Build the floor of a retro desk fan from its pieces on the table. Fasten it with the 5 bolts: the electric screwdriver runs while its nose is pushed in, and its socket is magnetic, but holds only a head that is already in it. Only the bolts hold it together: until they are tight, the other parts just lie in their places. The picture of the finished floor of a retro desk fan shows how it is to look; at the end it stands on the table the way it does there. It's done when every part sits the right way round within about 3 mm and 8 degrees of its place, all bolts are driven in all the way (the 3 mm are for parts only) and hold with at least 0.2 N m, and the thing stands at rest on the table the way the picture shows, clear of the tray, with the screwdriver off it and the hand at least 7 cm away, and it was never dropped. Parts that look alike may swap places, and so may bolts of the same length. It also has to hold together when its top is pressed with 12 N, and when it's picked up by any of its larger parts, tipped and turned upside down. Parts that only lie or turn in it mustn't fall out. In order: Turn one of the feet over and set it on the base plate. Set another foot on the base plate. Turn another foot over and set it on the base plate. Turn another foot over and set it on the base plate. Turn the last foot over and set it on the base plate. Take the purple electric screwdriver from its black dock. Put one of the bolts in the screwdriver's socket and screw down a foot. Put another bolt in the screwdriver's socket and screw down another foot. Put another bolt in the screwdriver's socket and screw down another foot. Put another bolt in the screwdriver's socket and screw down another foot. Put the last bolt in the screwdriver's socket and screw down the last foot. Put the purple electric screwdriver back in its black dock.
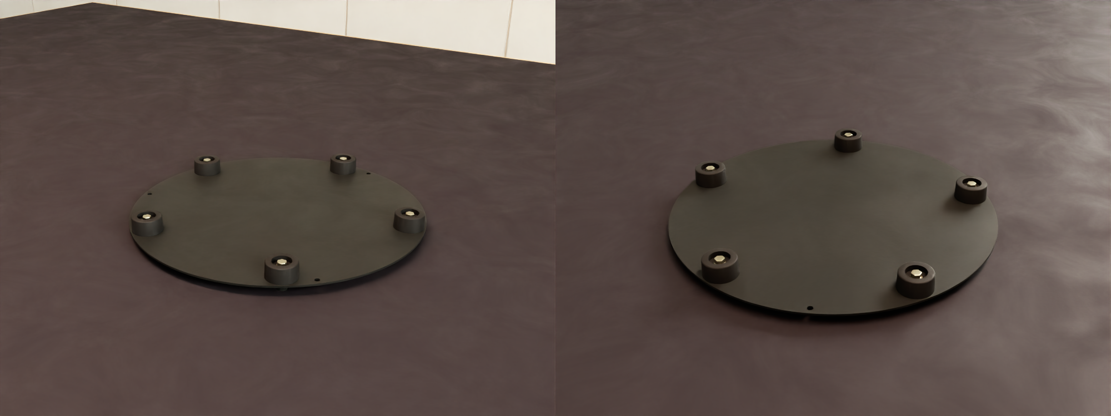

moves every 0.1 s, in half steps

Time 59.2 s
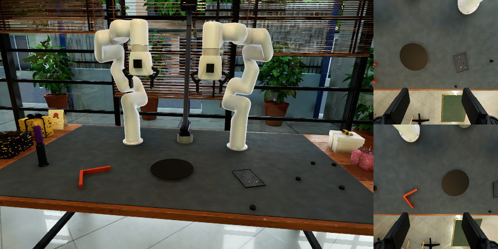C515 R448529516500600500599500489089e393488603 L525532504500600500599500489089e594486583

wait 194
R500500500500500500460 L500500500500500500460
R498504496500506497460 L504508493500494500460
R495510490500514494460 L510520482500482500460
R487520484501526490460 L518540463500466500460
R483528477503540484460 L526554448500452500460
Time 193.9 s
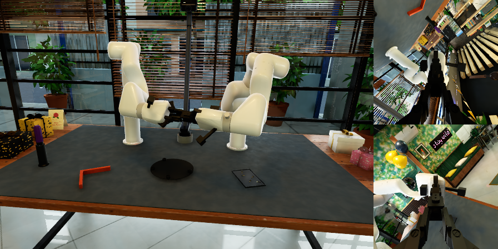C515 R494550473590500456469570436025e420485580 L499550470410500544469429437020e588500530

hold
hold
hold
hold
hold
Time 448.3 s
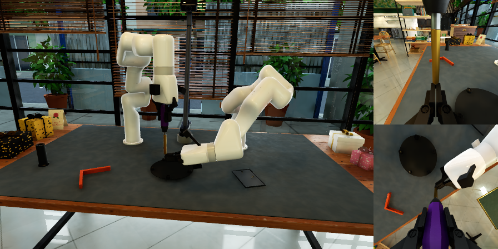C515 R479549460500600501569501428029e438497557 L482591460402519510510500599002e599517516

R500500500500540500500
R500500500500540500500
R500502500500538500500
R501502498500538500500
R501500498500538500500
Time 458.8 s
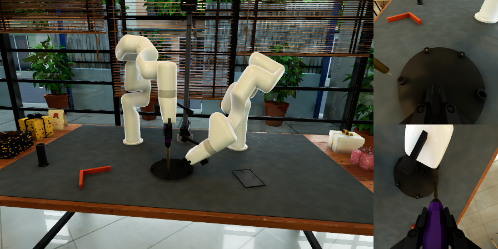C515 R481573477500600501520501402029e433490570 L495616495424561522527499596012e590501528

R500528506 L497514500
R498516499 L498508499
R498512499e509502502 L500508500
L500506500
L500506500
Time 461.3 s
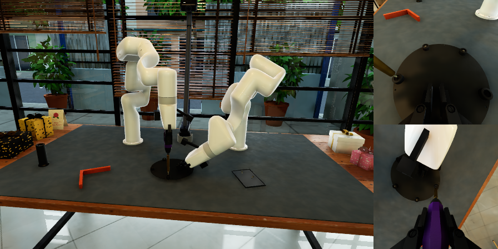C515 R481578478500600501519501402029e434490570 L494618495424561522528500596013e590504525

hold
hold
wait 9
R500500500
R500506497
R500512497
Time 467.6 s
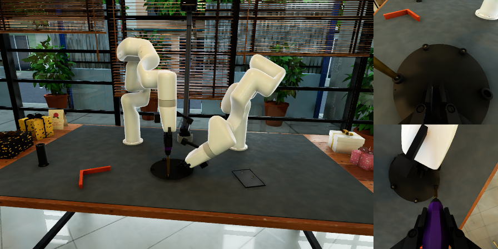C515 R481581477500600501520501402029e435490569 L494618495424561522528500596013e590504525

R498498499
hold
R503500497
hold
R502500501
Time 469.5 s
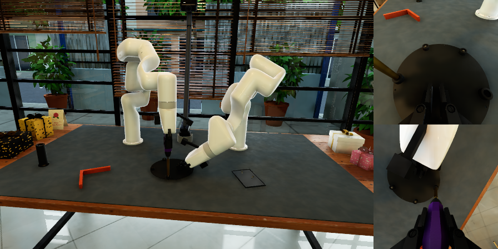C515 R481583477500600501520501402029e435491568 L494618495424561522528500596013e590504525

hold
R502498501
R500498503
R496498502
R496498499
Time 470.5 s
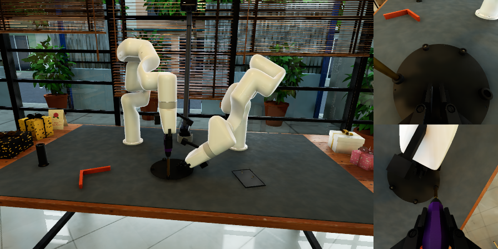C515 R481583477500600501519501402029e435491568 L494618495424561522528500596013e590504525

hold
R500502500
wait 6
R500504500
R500508500
R500510500
R500510500
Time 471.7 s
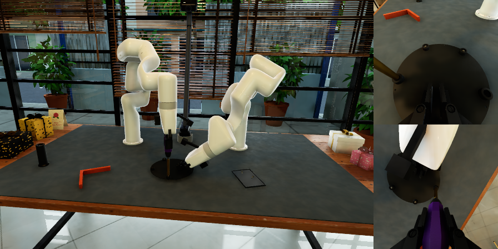C515 R481583477500600501520501402029e435491568 L494618495424561522528500596013e590504525

R500510500
R500510503498500499500
R500512503
hold
hold
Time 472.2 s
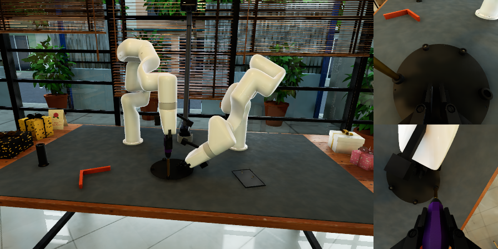C515 R481584478500600501519501402029e435491568 L494618495424561522528500596013e590504525

R500510500
R500512500
hold
hold
hold
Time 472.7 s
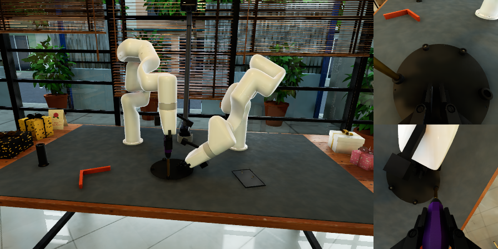C515 R481584477500600501520501402029e435491568 L494618495424561522528500596013e590504525

R502512501
hold
hold
R500512500
hold
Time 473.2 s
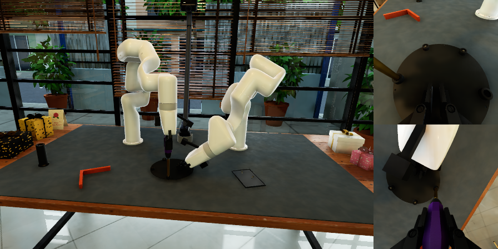C515 R481584477500600501520501402029e436491568 L494618495424561522528500596013e590504525

hold
R502512501
hold
hold
hold
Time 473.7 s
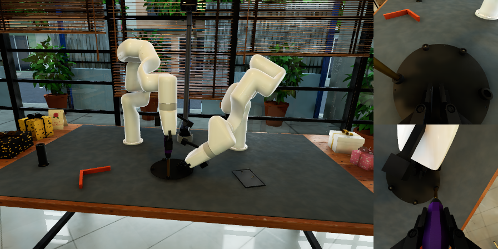C515 R481584477500600501519501402029e436491568 L494618495424561522528500596013e590504525

hold
hold
Re473498485
hold
R497510500
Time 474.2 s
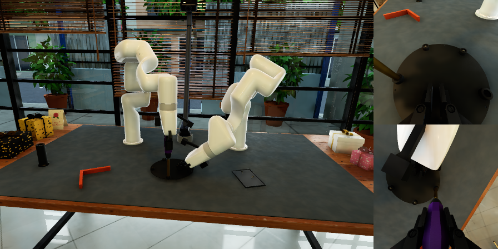C515 R481584477500600501519501402029e432491566 L494618495424561522528500596012e590504525

hold
R500512500
hold
hold
hold
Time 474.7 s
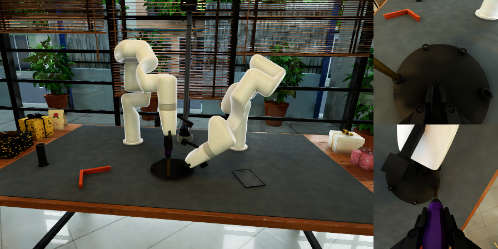C515 R481585477500600501519501402029e432491566 L494618495424561522528500596013e590504525

R500512503
hold
hold
R500512500
hold
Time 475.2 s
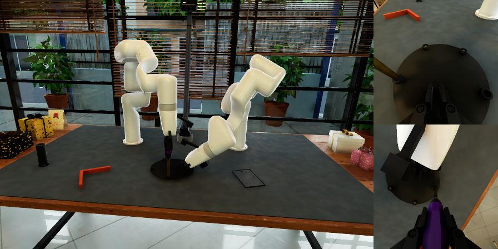C515 R481585477500600501520501402029e432491566 L494618495424561522528500596013e590504525

hold
hold
hold
R500512500
hold
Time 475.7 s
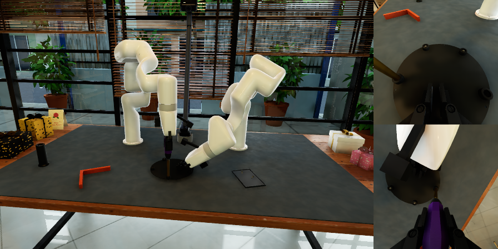C515 R481585477500600501520501402029e432491566 L494618495424561522528500596013e590504525

hold
R500512500
hold
hold
hold
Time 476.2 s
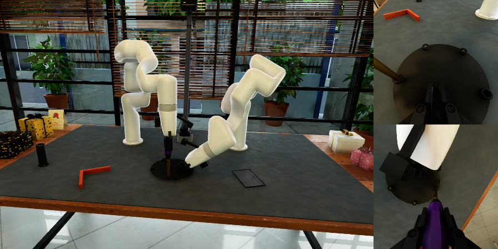C515 R481585477500600501520501402029e432491566 L494618495424561522528500596013e590504525

hold
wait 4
Re482500490
hold
R499512502
hold
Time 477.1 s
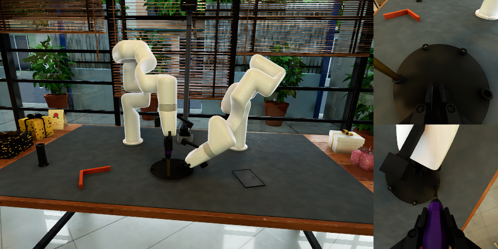C515 R481585477500600501520501402029e430491565 L494618495424561522528500596012e590504525

hold
hold
hold
hold
hold
hold
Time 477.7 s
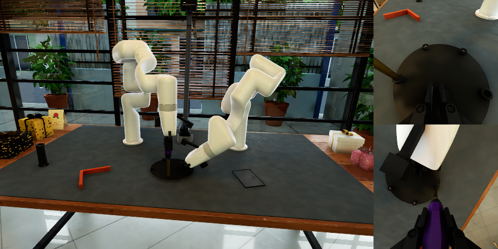C515 R481585477500600501520501402029e430491565 L494618495424561522528500596012e590504525

hold
hold
hold
hold
hold
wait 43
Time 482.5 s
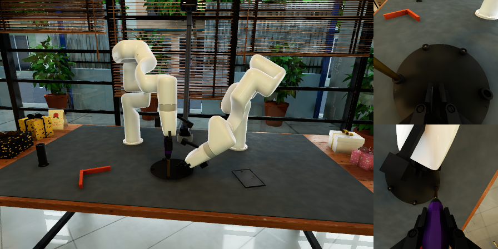C515 R481585477500600501520501402029e430491565 L494618495424561522528500596013e590504525

hold
hold
hold
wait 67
R500500500
R500484500
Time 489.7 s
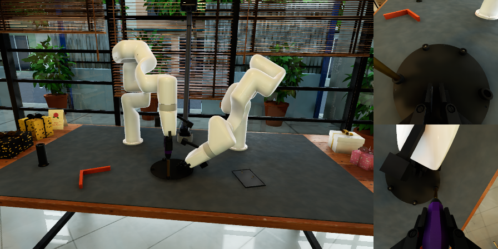C515 R481584477500600501520501402029e430491565 L494618495424561522528500596013e590504525

R493462508
R484438515500498500500
R467436530500494500500
R446462551502492501500 L500512500
R437474564500490500500 L504502498
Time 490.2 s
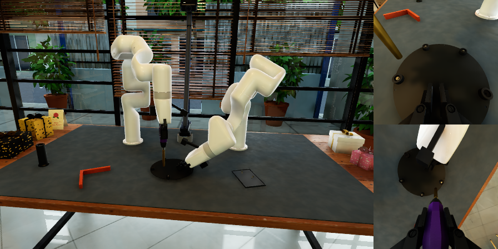C515 R474574485500600500523500403029e425486576 L494618495424561522528500596013e590504525

R437466570500486500500 L508484497498498499497
R449460578500482500500 L521466494509488492500
R467460585502480501500 L529454493523476485500
R491452582500476500500 L538462493533466480500
R515448578503474500500 L542468491538460477500
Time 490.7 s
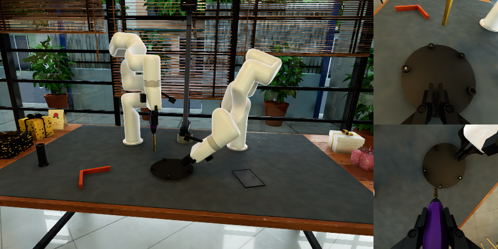C515 R463564506501600500539499408029e415484600 L500610493427566519511484598009e587494537

R539446568502472501500 L543476492542456475500
R558448552502474501500 L543480492541454477500
R569454536500478500500 L541486495538454477500
R574466521500482500500 L540488490534452479500
R573474507501486498500 L541492493535452480500
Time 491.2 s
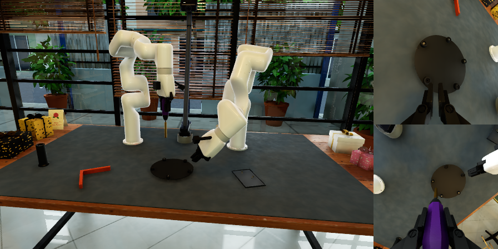C515 R477552519500600500559500419029e414485604 L512605491435574514463453580009e581487552

R572476499500490500500 L541492493535452480500
R568480495500492500500 L541492493534450479500
R564486496500492500500 L538494493531450479500
R551488493 L539498491531450479500
R541490495500496500500 L542498491531448482500
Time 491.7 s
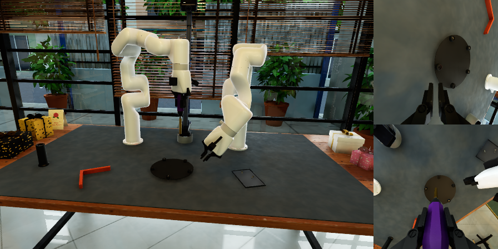C515 R495547518500600501564501423029e420484594 L523604489444582510425445536009e577485560

R527490497500496500500 L541498493528448482500
R518492497 L539498491530446481500
R510496498 L539498491528444482500
L542500491527444484500
L541500493526444482500
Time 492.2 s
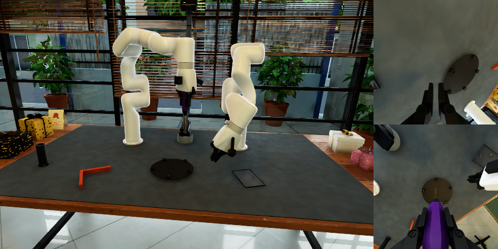C515 R499546517500600501566501425029e422484590 L534603487454588506413456478009e576485565

R500498500 L539500491524444484500
L539500491521442484500
L542502494521442484500
L539500494519442484500
L542502494519440484500
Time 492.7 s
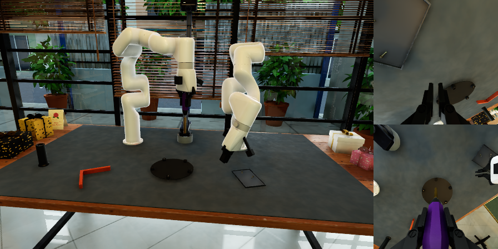C515 R499546517500600501566501425029e422484590 L545603485465594502435477428009e574484568

L539502491517440486500
L541504493515440486500
L541504493513440485500
L541504493515440486500
L542504491515438486500
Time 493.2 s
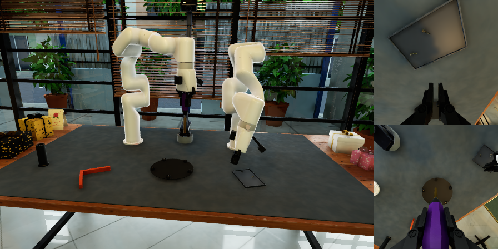C515 R499546517500600501566501425029e422484590 L556604483477597500483495402009e574484569

L542506491512438486500
L541508493509440487500
L541510493509438487500
L539512491506438487500
L542512491503438487500
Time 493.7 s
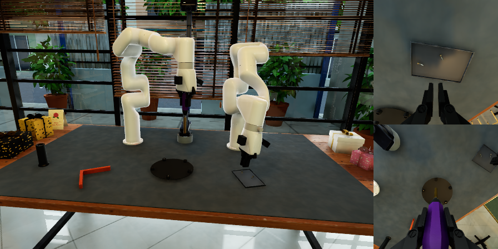C515 R499546517500600501566500425029e422484590 L568607480489599498541503409009e576485566

L538518496503442490500
L534522495501448490500
L522528495501464493500
L510530498500484497500
L503526500
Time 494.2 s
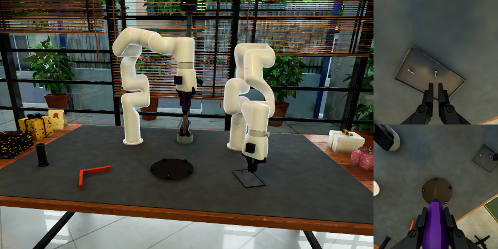C515 R499546517500600500566500425029e422484590 L575613479497600497573500431009e582485560

L499518502e521504484
L499510502
hold
L500500500
hold
hold
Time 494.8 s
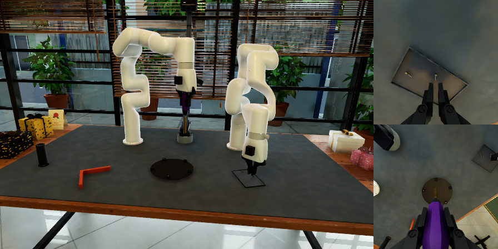C515 R499546517500600501566501425029e422484590 L575616479497600497572500431009e584486558

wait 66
L500504500500498500500
L500508500
L502510501501498498500
L503510500501496498500
L501510498500496500500
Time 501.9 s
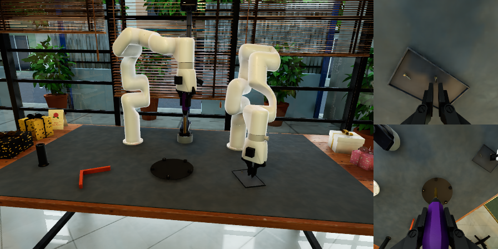C515 R499546517500600501566500425029e422484590 L575617479498600497574500433009e587487556

L500512500
L500512500
L500510500
L499508502
L500506500
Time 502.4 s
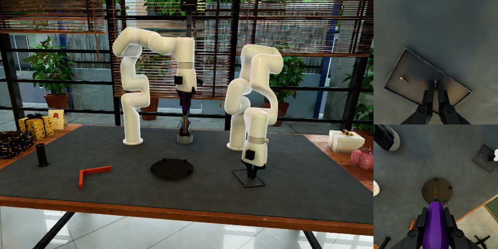C515 R499546517500600501566500425029e422484590 L575620479498600497575500433009e589488553

L500506500
L500504500
L500504500
L500504500
L500500500
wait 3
